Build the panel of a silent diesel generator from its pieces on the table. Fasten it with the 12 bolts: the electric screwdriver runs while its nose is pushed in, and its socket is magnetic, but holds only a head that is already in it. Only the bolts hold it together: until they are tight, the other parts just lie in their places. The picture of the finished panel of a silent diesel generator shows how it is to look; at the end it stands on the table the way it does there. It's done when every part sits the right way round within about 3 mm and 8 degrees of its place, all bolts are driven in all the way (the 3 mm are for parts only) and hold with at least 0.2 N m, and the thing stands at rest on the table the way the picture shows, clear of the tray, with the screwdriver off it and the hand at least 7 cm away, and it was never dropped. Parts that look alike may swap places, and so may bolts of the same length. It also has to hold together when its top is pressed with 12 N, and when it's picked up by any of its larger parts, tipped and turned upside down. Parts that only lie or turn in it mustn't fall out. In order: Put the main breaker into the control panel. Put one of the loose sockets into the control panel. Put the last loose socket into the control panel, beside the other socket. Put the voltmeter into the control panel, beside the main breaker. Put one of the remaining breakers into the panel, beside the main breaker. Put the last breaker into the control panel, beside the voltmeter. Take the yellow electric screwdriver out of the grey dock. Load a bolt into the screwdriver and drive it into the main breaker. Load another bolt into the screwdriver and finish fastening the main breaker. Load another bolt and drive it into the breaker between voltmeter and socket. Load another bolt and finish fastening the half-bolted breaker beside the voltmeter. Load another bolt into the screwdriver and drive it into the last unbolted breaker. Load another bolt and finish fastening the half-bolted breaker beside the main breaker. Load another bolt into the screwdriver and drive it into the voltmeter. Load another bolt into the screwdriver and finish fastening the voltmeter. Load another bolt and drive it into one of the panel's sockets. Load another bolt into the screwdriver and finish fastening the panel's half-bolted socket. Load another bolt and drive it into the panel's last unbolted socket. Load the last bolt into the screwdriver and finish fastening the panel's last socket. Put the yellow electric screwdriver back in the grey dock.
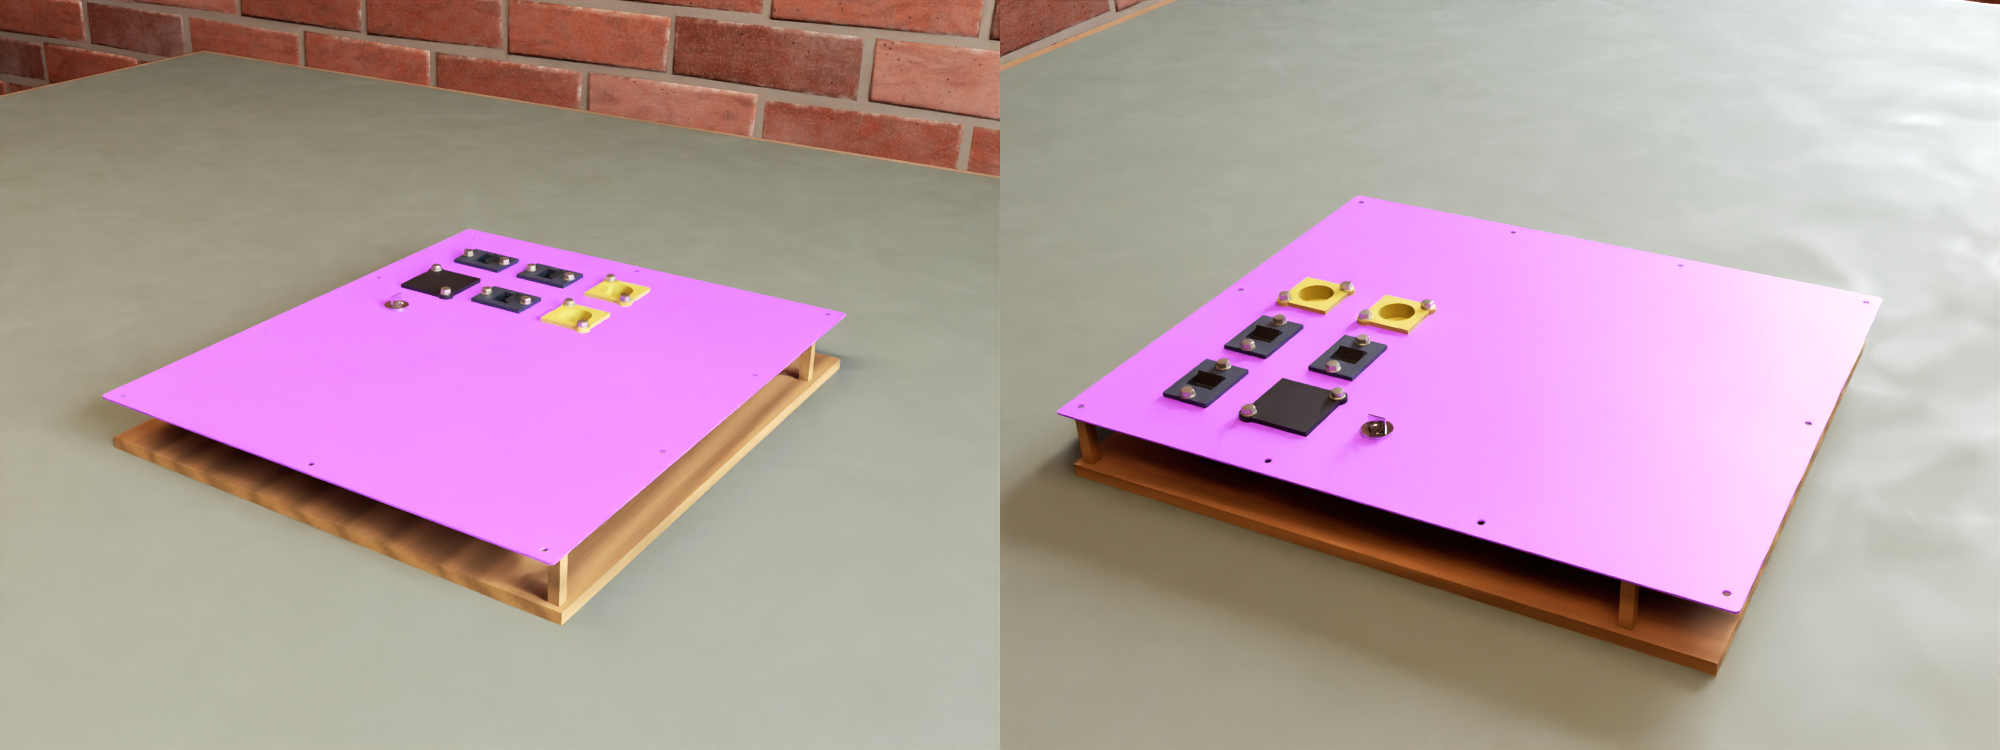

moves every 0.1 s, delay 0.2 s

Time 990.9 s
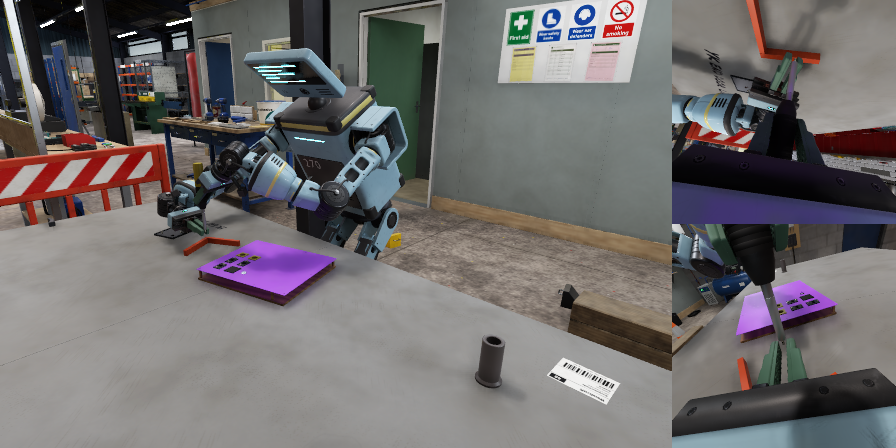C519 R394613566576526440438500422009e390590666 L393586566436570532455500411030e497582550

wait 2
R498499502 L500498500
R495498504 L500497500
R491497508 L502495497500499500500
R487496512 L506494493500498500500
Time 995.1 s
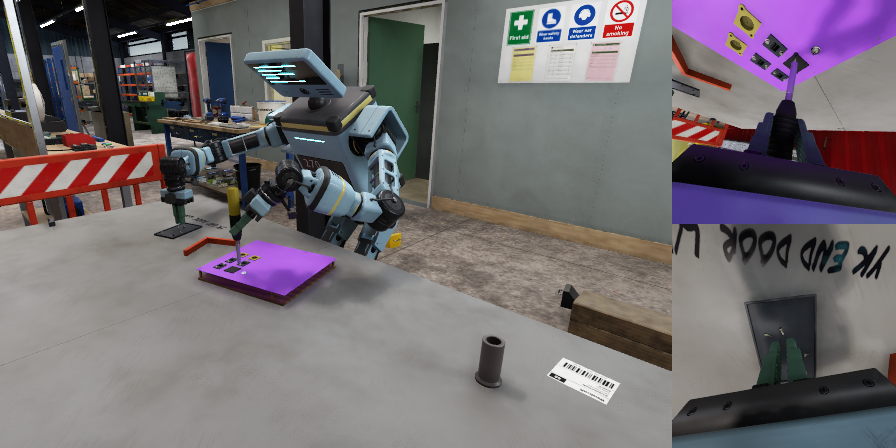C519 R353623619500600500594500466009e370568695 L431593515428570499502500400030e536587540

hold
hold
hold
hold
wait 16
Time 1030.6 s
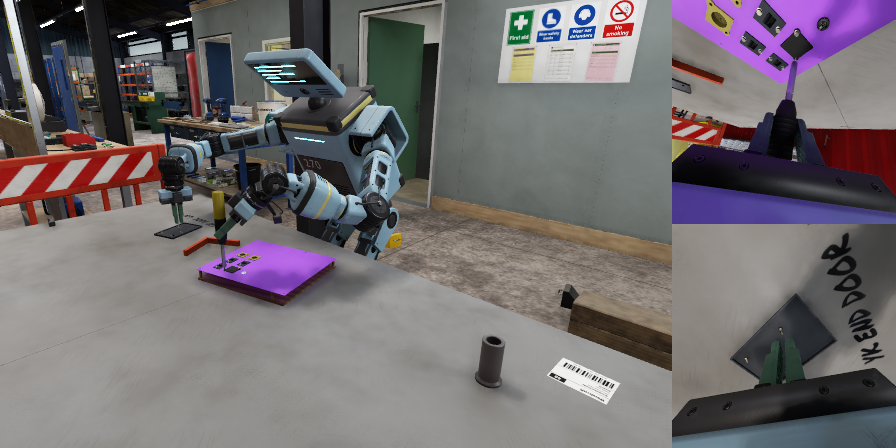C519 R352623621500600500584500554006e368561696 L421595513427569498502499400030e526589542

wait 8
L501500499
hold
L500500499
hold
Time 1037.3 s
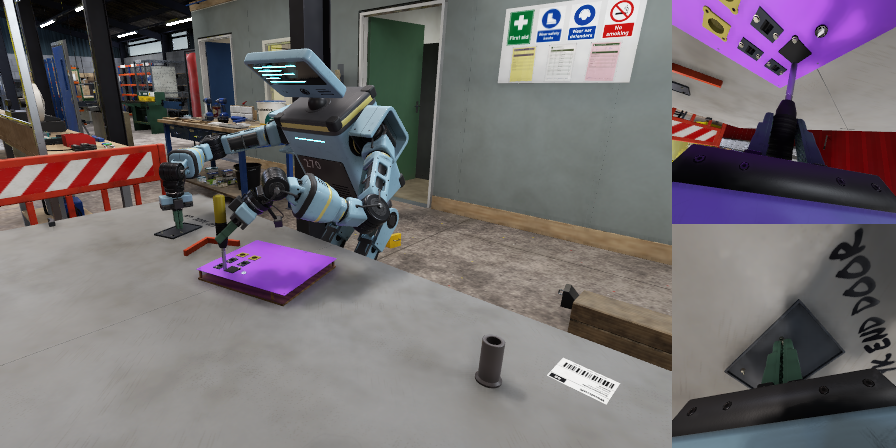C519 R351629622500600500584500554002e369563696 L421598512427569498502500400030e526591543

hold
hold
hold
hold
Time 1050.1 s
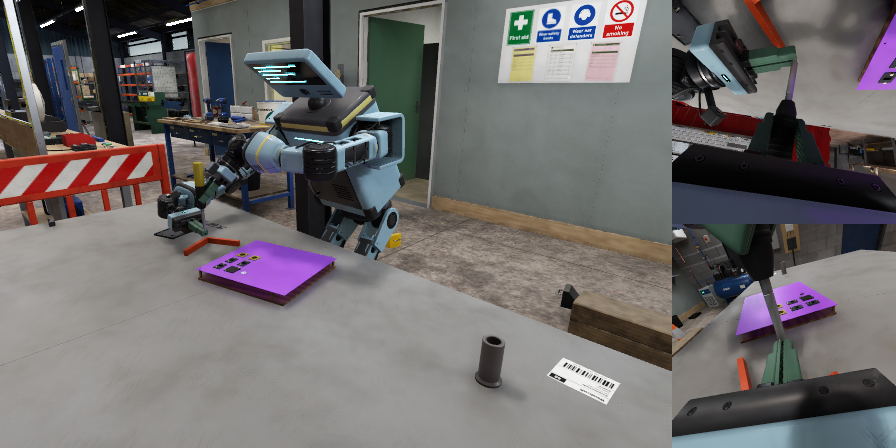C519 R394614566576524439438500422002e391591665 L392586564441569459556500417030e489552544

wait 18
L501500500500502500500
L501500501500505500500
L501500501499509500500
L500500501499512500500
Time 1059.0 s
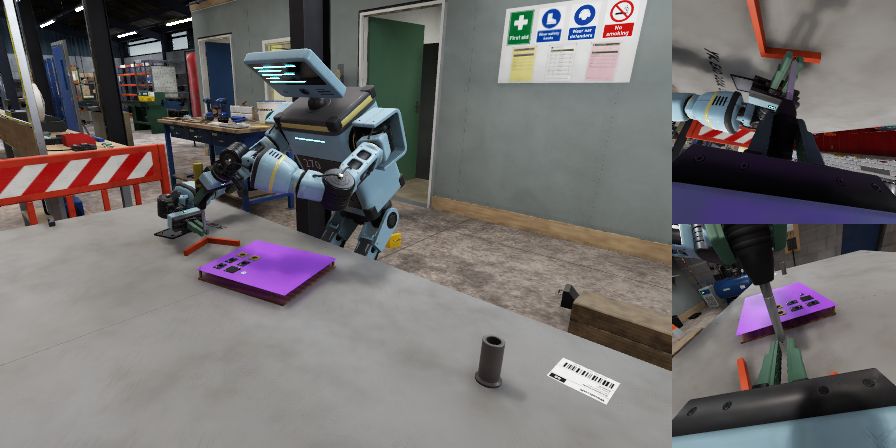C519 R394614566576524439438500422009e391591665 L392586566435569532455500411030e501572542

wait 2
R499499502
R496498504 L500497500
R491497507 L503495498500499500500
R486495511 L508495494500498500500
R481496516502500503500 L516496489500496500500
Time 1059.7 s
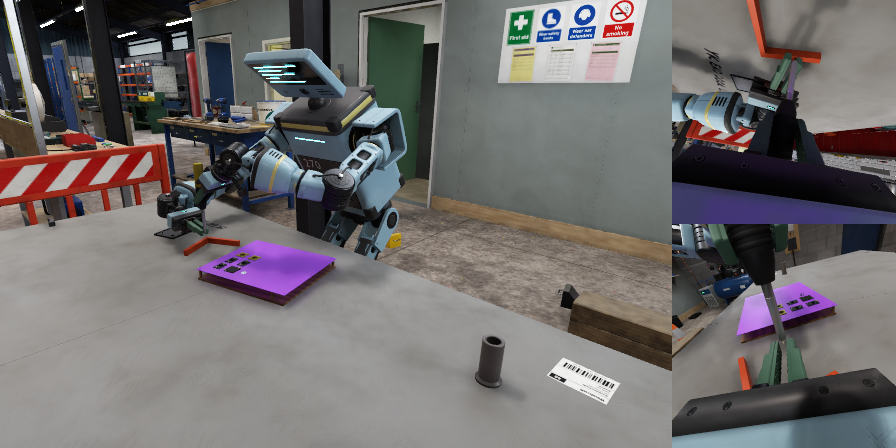C519 R393613566576524439438500422009e390591666 L392586566435569532455500411030e501571542

R477497519505499507500 L525497484500493500500
R475500521509498513500 L534500479500490500500
R474504523513497519500 L541504474501489500500
R473507524516496524500 L544505472501488500500
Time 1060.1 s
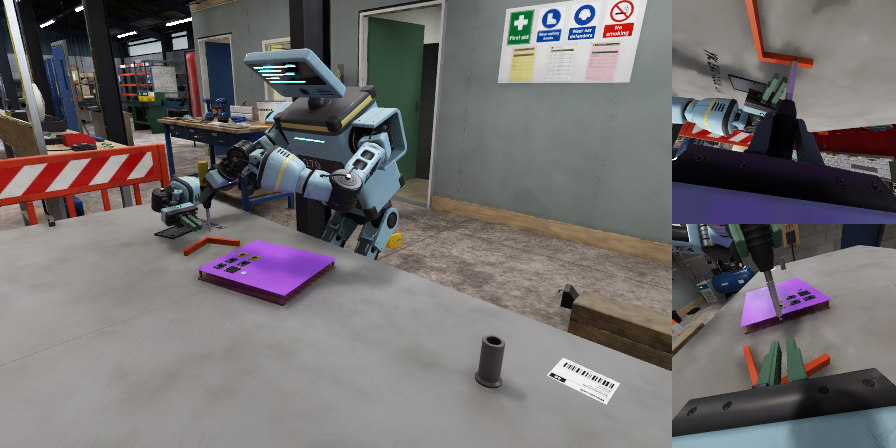C519 R385612573575530441438500422009e386588670 L399584562433569528461500408030e508572539

R471507523517496527500 L543505472500488500500e549500491
R468506525518496528500 L544505473500488500500
R467506526519496528500 L544506475500488500500
R466505527519496528500 L542507476500488500500
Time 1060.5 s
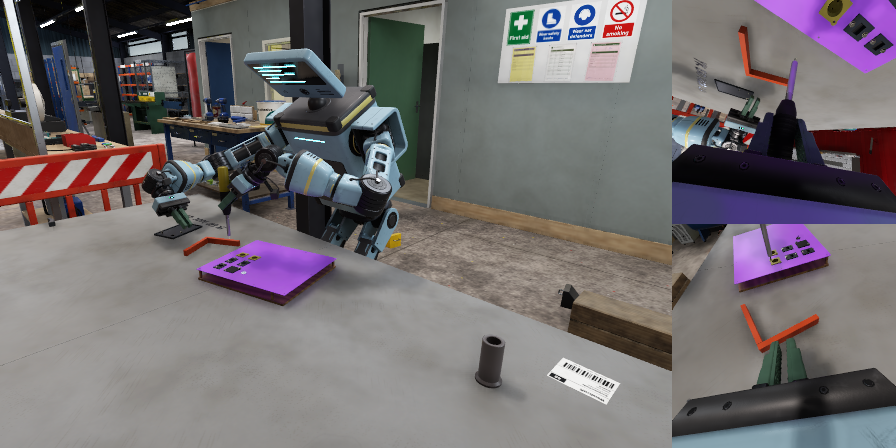C519 R373614583561566455443497418009e378578675 L418587550429569515479500402030e529573534

R467505527519496528500 L537507478500490500500
R469506525517496526500 L528507483500492499500
R474507522515497522500 L519507488500495499500
R481509517511498517500 L510507493500497500500
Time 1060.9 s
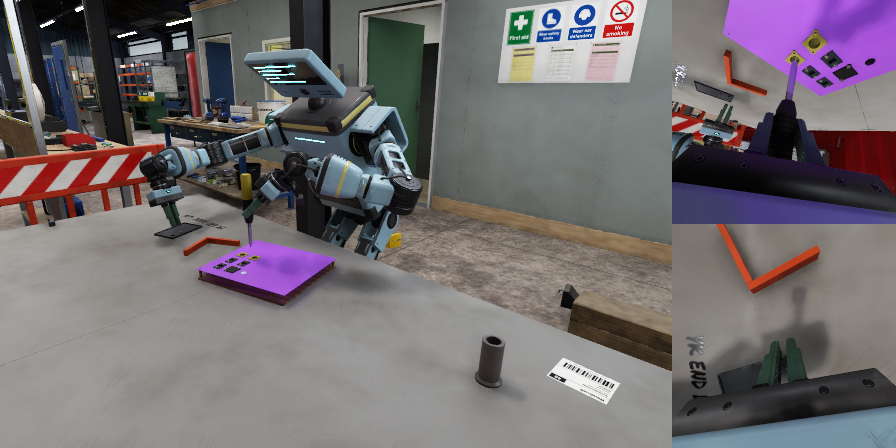C519 R358616595528594481449498414009e374567676 L436590539428569503497500400030e550572534

R488512510507498511500 L504505497
R494511505504499506500 L501503499
R498509502
R499506501
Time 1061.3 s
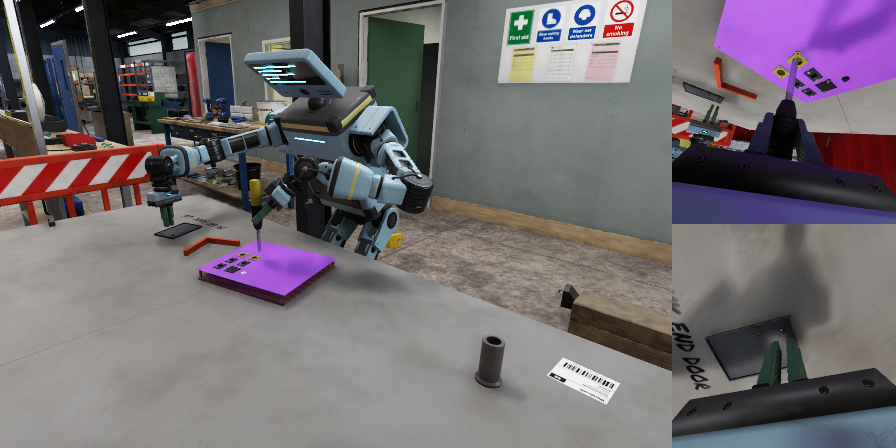C519 R349620602502600499453500412009e373564676 L441593535428569499502500400030e556572535

hold
hold
hold
hold
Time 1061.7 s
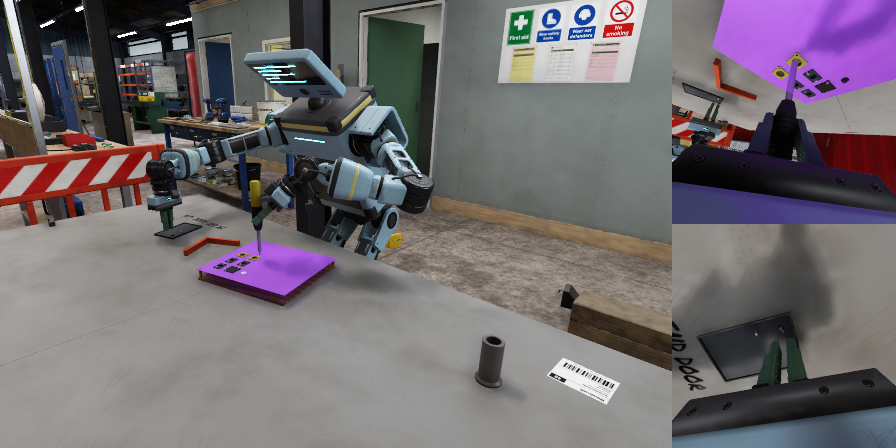C519 R348623603500600500453500412009e373565676 L442593535428569499502500400030e556572535

hold
hold
hold
hold
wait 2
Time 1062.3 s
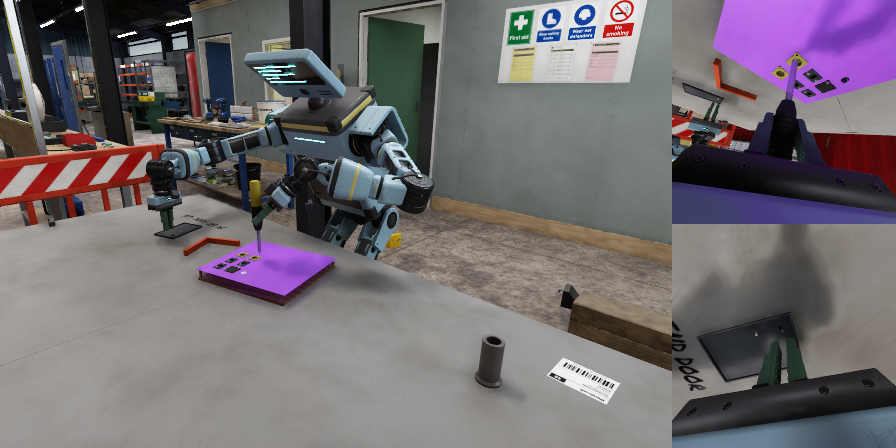C519 R348623603500600500453500412009e373565676 L441593535428569499502500400030e556572535

hold
hold
hold
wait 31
L500500500
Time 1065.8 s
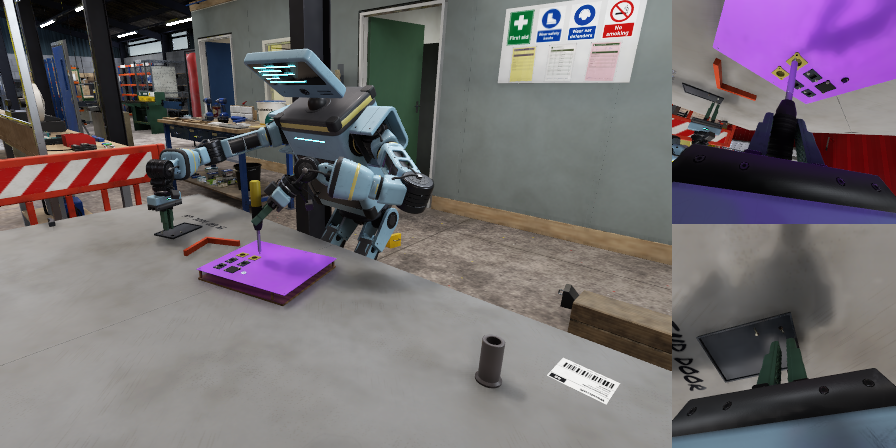C519 R348623603500600500453500412009e373565676 L441593535428569499502500400030e556572535

L500502500
L500504500
L500504500
L500503500
L500503500
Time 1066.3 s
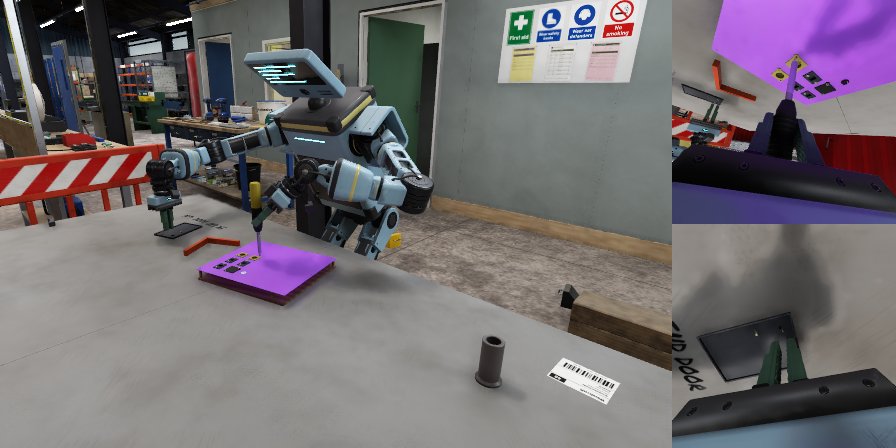C519 R348623603500600500453500412009e373565676 L441595535428569499502500400030e557572535

L500503500
L500499500
hold
hold
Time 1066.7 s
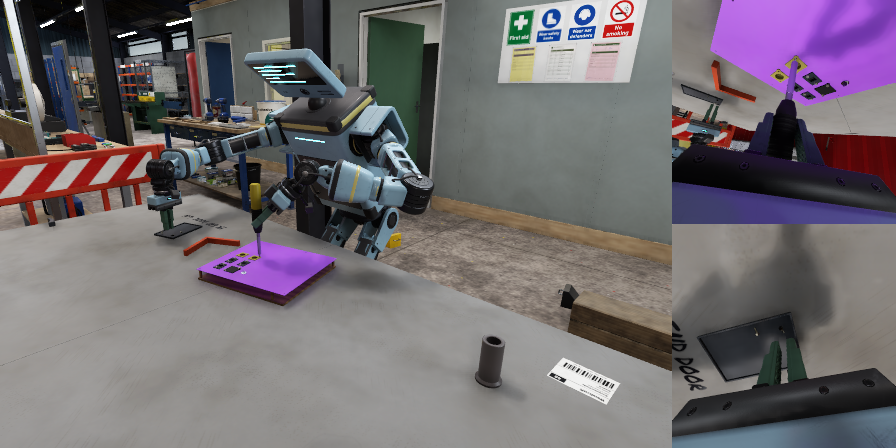C519 R348623603500600500453500412009e373565676 L441595535428569499502500400030e557573535

hold
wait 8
L500498500
hold
L501498499
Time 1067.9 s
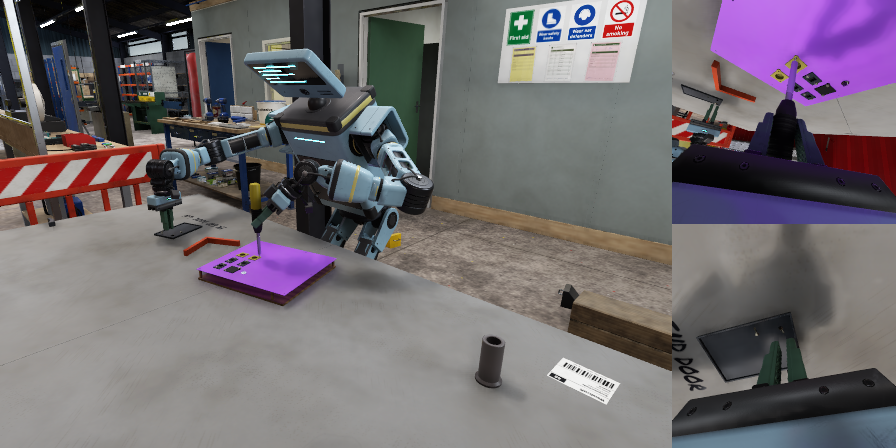C519 R348623603500600500453500412009e373565676 L441595535428569499502500400030e557573535

L501498499
hold
hold
hold
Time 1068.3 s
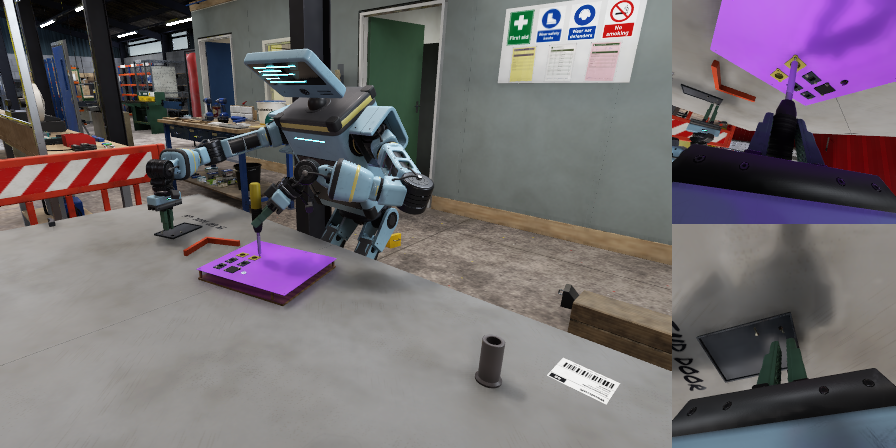C519 R348623603500600500453500412009e373565676 L441595535428569499502500400030e557572535

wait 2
L500501500
L500502501
L500503501
L500503501
L501504500
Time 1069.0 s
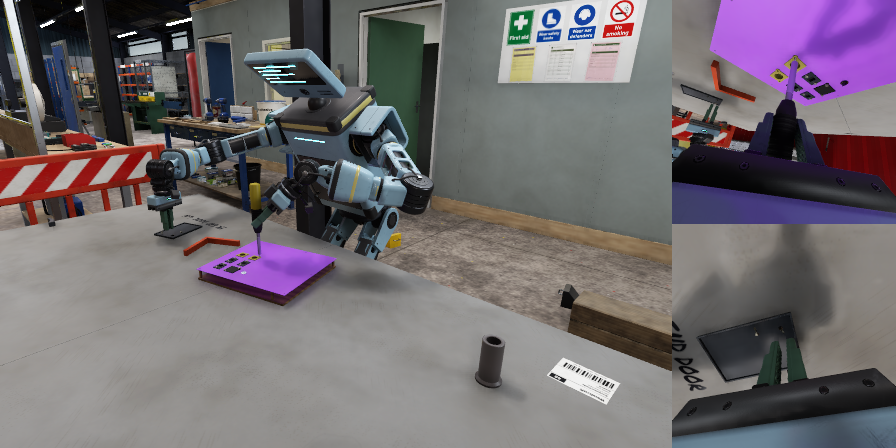C519 R348623603500600500453500412009e373565676 L441595535428569499502500400030e557573535

L501503500
L501502500
L500499500
hold
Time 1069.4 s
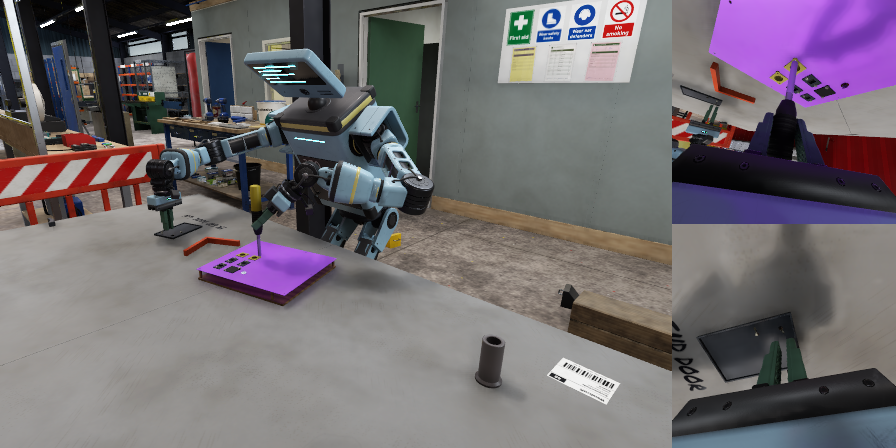C519 R348623603500600500453500412009e373565676 L441597535428569499502500400030e557573536

hold
hold
hold
hold
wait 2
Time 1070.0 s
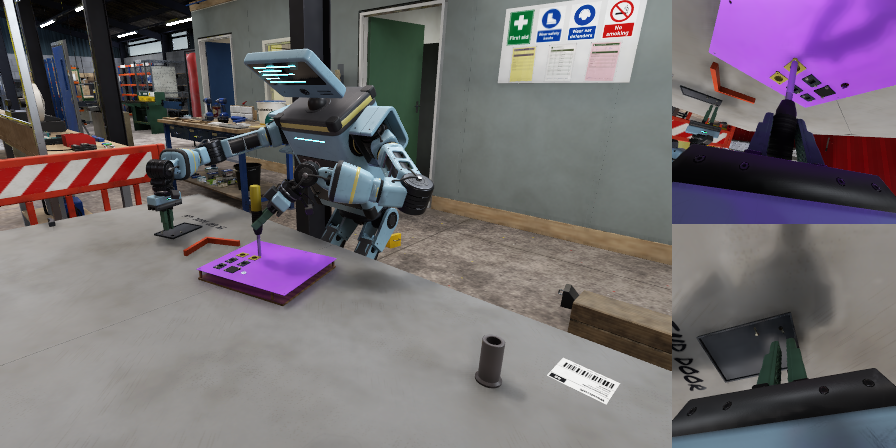C519 R348623603500600500453500412009e373565676 L441597535428569499502500400030e557573536

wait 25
R500501500 L500501501
R501502499 L500502501
R501504499 L501504500
R501506498 L501505500
R502508498 L500505500
R502509499 L500505500
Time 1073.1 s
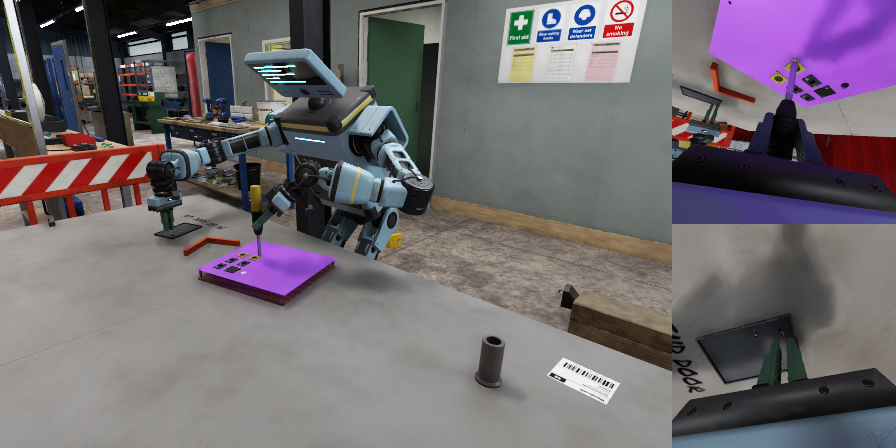C519 R349624603500600500453500412009e374566676 L441597535428569498502500400030e557573536

R501508499 L500505500
R500506499
R500504499
R500504499
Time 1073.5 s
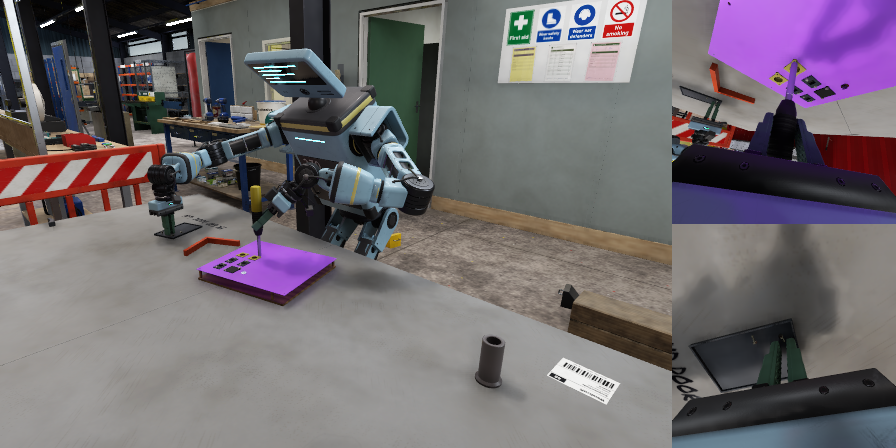C519 R349628602500600500453500412009e374567675 L442597535428569498502500400030e557573536

hold
R500502500 L500505499
hold
R500501500 L500505500
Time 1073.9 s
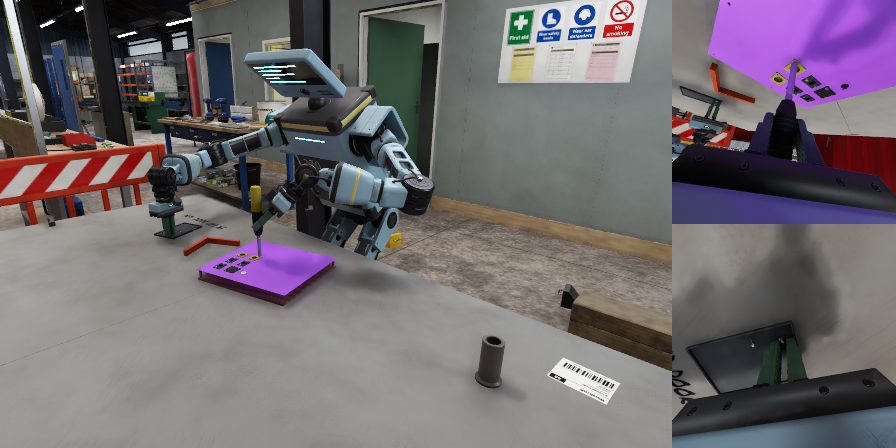C519 R349629602500600500453500412009e375568675 L442597535427569498502500400030e557573536

R500501499500501500491
hold
R500501499500500500500
hold
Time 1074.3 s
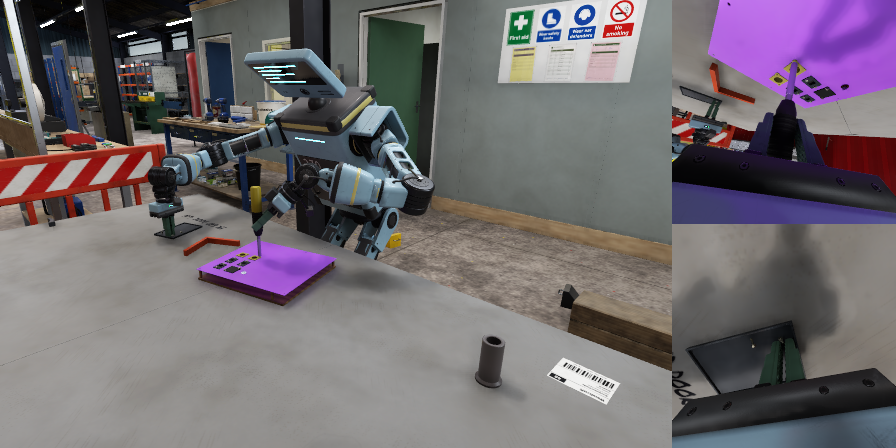C519 R350629602500600500452500412006e375568675 L442597535427569498502500400030e557574536

hold
hold
hold
hold
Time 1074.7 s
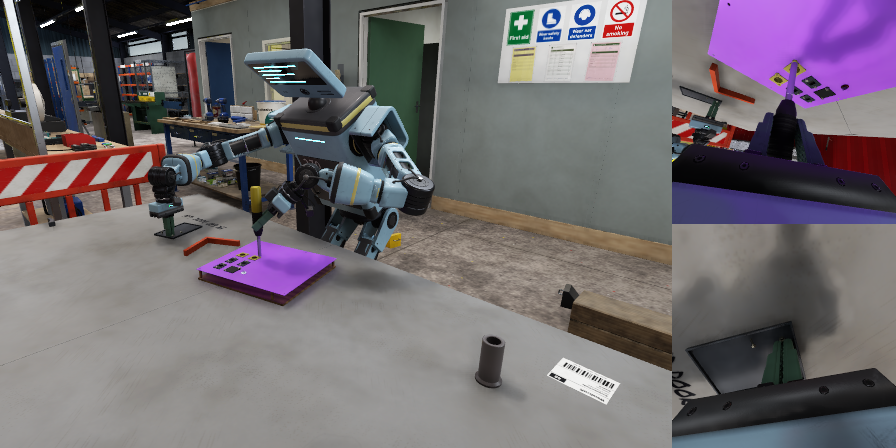C519 R350629602500600500452500412002e375568675 L442598535427569498502500400030e557574536

hold
hold
hold
hold
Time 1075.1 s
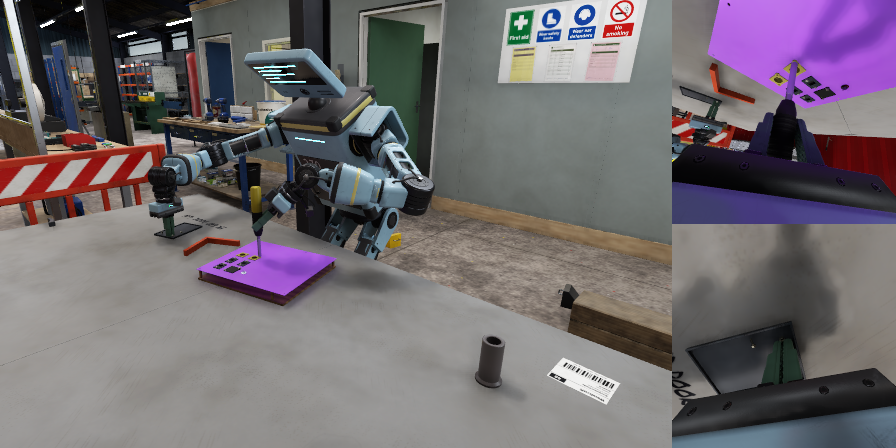C519 R350629602500600500452500412002e375568675 L442598535427569498502500400030e557574536

L500505500
hold
hold
L500505500
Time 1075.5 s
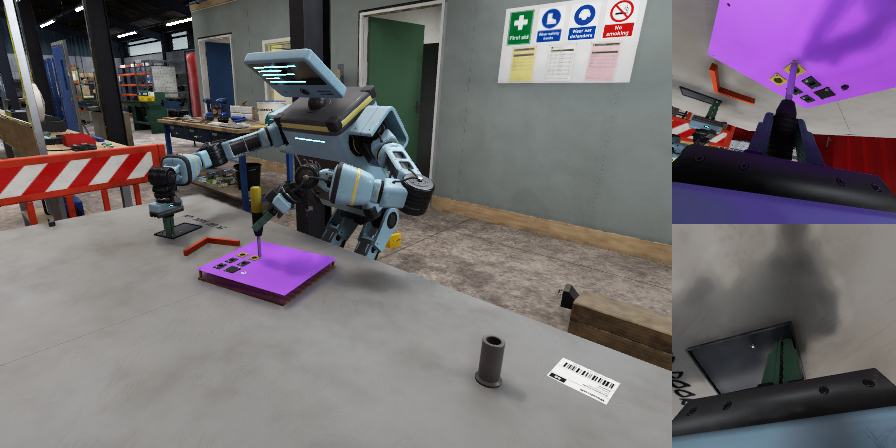C519 R350629602500600500452500412002e375568675 L442598535427569498502500400030e557574536

hold
L500505499
hold
L500505499
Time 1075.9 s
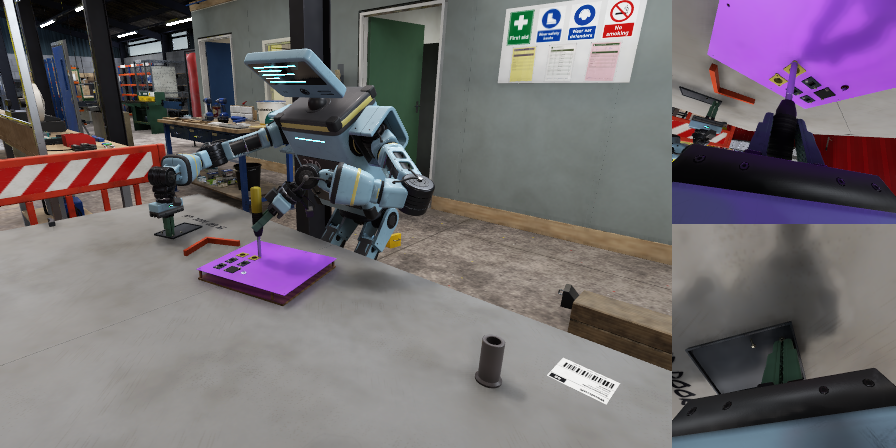C519 R350629602500600500452500412002e375568675 L442598535427569498502500400030e557574536

hold
hold
L499505499
hold
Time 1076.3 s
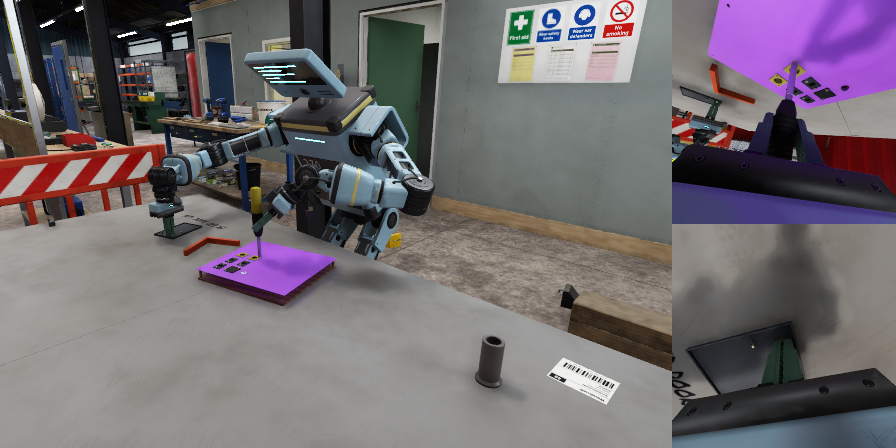C519 R350629602500600500452500412002e375568675 L442598535427569499502500400030e557574536

hold
hold
hold
L500505499
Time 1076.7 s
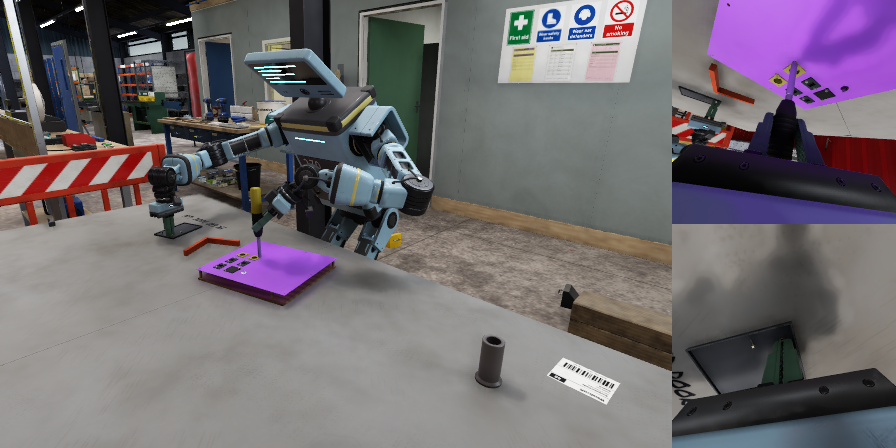C519 R350629602500600500452500412002e375568675 L441598535428569498503501400030e557574536

hold
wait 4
L499502499
L499499500
L499499500
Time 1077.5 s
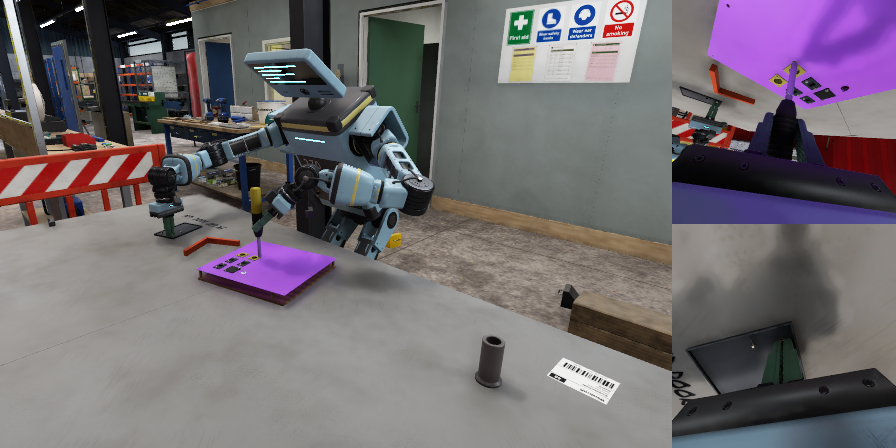C519 R350629602500600500452500412002e375568675 L441598535428569499502500400030e557574536

hold
hold
hold
hold
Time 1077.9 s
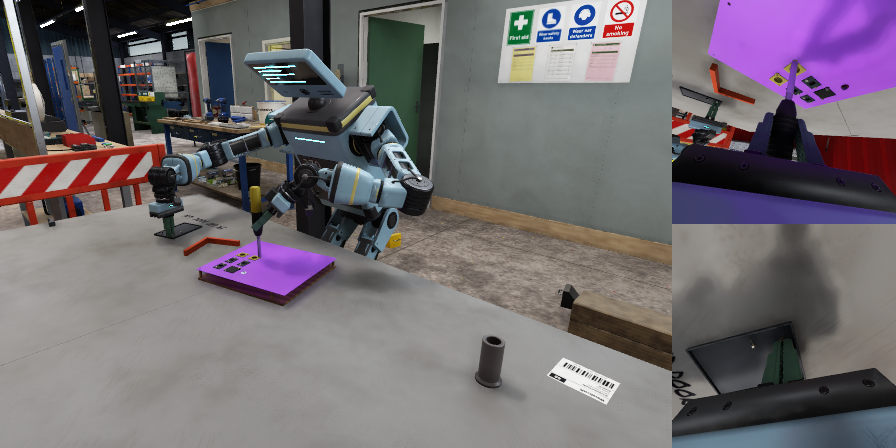C519 R350629602500600500452500412002e375568675 L441598535428569499502500400030e557574536

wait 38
R500499500 L499492499
R500495501 L497481499
R501489499499500499500 L494469501
R504485497497500496500 L492467504500498500500
R510485492494501491500 L487470506500496500500
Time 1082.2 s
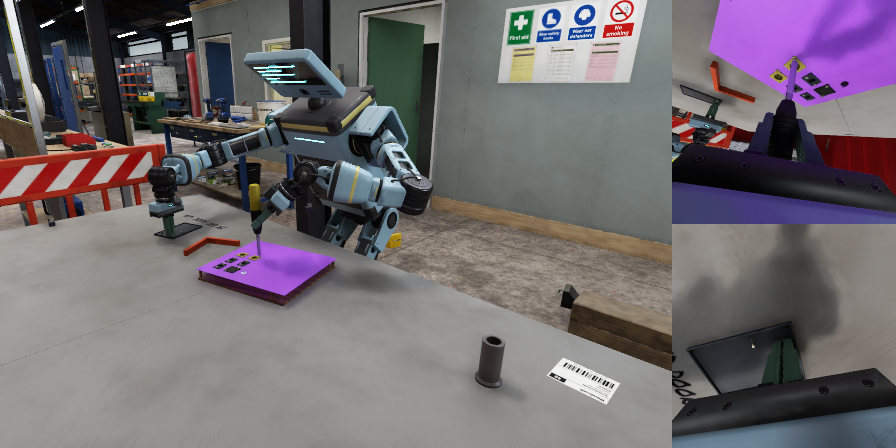C519 R350628602500600500452500412002e374568675 L441594534428570499502500400030e556573535

R515486487491502486500 L480474510500494501500
R521489482488503481500 L473476515500491501500
R526492479485503477500 L468478520500489500500
R529494477483503474500 L465482524499488500500
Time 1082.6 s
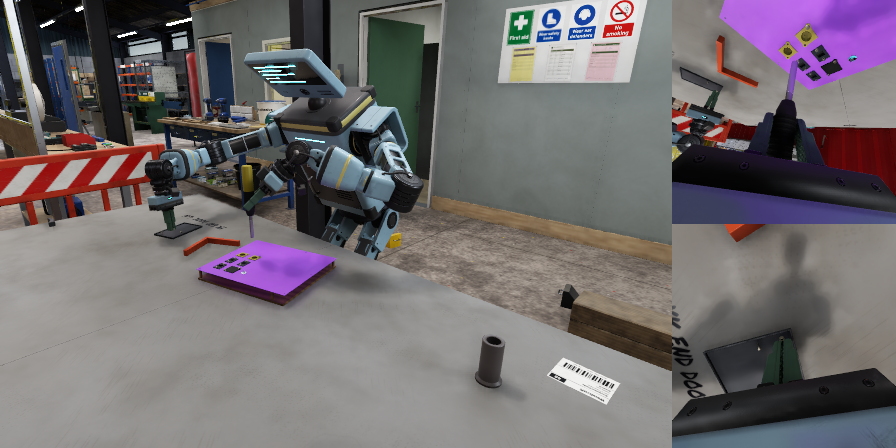C519 R354622599513599491451499413002e374567676 L435581537428569495508501400030e546570533

R529494477482504473500 L463487524499488500500e446495505
R529493477482504473500 L462492524500487501500
R528491476482504473500 L462496525500486501500
R527490476482504474500 L463500526500487500500
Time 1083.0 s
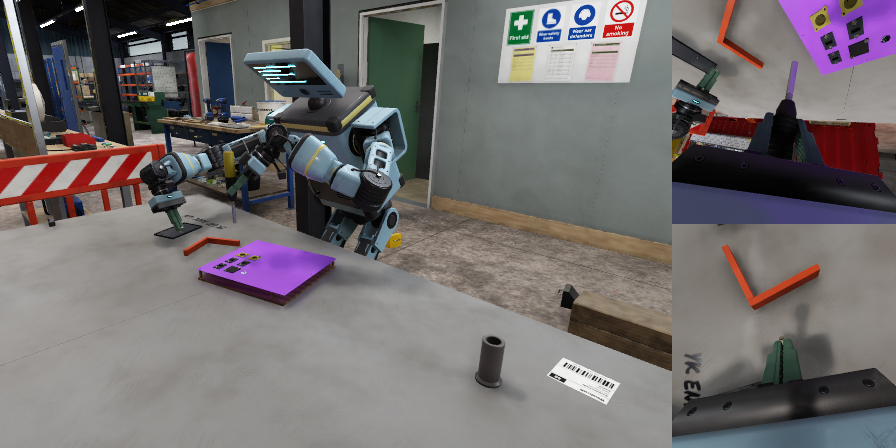C519 R366619589547582467446498416002e376573675 L420574547431570482525500403030e523569533

R526490477483504475500 L464503526500487500500
R525492480486503478500 L467508523500488500500e457498523
R524494481488502483500 L471513519499490501500
R522496482492502489500 L478514512499493501500
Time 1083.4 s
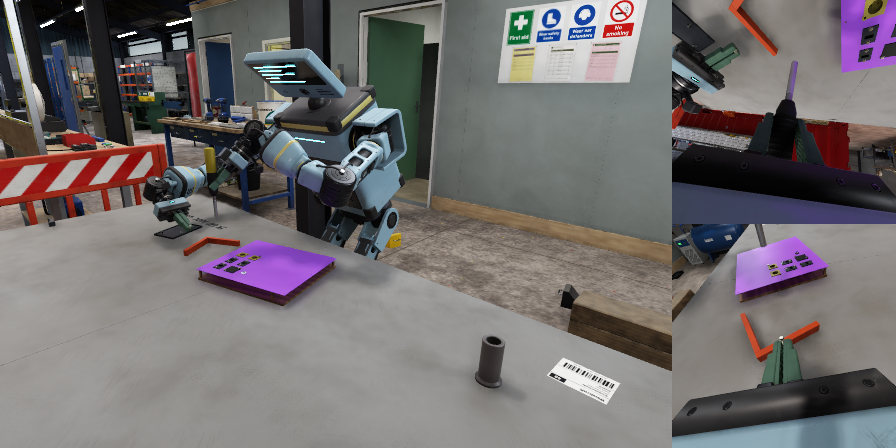C519 R378615578570546446440499420002e382583672 L403574558436570468545500411030e499568542

R522498482496501494500 L486514508500495500500
R520499485 L493511503
R517500488500500499500 L498508501
R512501492 L500503500
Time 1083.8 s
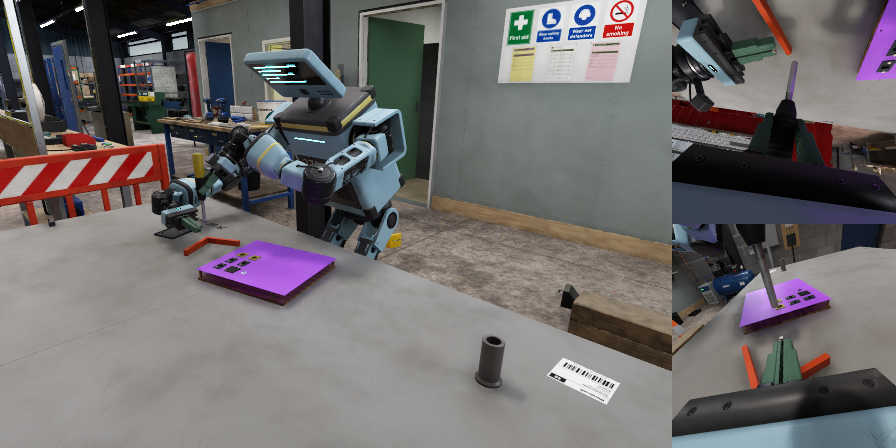C519 R387613571576526440438500422002e388589668 L393579564440569460555500416030e488569550

R508501494 L500501500
R504501497
hold
hold
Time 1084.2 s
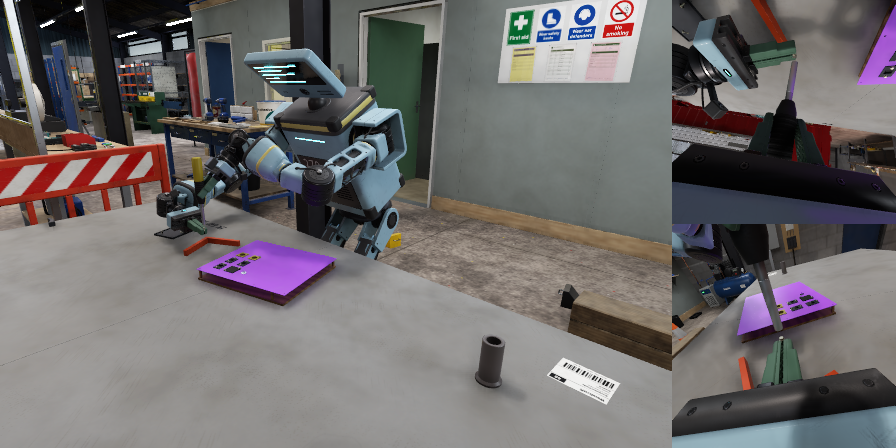C519 R393613566576524440438501422002e390590665 L392582564440569459556500417030e487570551

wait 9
R501500500
hold
hold
hold
hold
hold
hold
L501500500
L501501500
L501503500
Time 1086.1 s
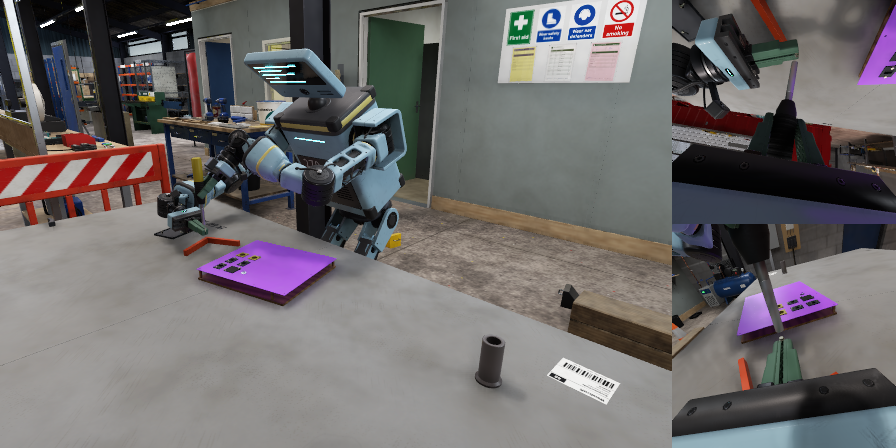C519 R394613566576524440438501422002e390590665 L392582564440569460556500417030e488570551

L501504501
R500499500 L501504501
L501504500
L501504500
